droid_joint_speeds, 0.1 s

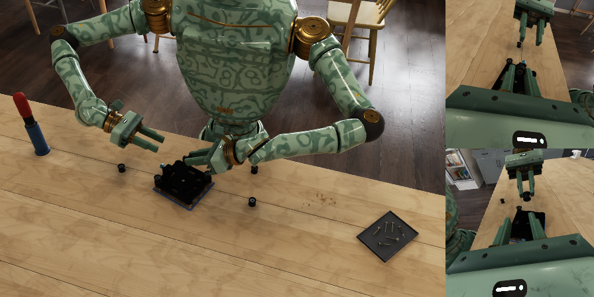R joints 84 63 -94 110 -36 44 -114, 455 -115 135, 0 95 -31, 99 4 13, 37. L joints 81 43 -84 108 -75 39 -64, 478 1 133, 0 -89 -46, -100 4 -7, 21. Torso joints 229. Base. Camera 1168 294 917, -68 -20 -71, -30 95 2

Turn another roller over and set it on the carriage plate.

[0.67, 0.01, -0.46, 0.10, -1.03, 0.07, 0.72, 0.66, 0.67, -0.30, -0.48, -0.15, -0.68, 0.46, 0.59, 0.86, 0.000, 0.000, 0.000, 0.00]
